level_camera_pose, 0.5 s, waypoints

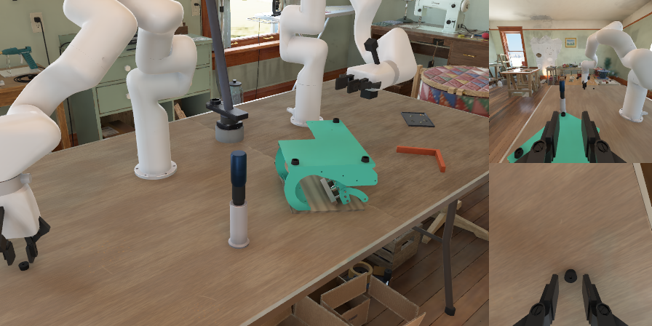R -461 571 767, 0 100 0, -98 0 -17, 33. L 274 332 1170, -77 0 -64, -64 0 77, 31. Camera 616, 0 43 90, 100 0 0
R385643442500600500402500483033 L568583542423500436436500577031

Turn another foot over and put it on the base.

R385647442500600500402500483028 L569583542423500436436500577033
